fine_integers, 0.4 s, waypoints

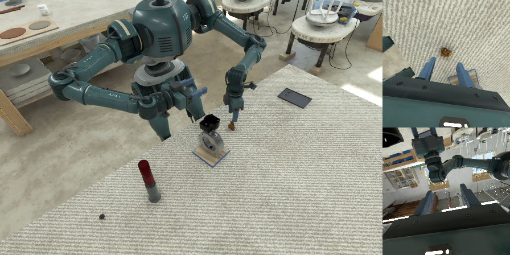R 428 -133 316, 0 100 -9, -100 0 1, 66. L 469 34 92, 0 0 -100, 87 -49 0, 51. Base. Camera 974 -567 836, -56 40 -73, 63 78 -5
42782,-13268,31580,-12700,12759,11740,6595,46859,3377,9194,-27123,-15836,-63,5126,0,0,0

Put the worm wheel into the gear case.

42787,-13266,31578,-12701,12762,11743,6595,46711,3081,1366,-27126,-15839,-68,5126,-2,18,2
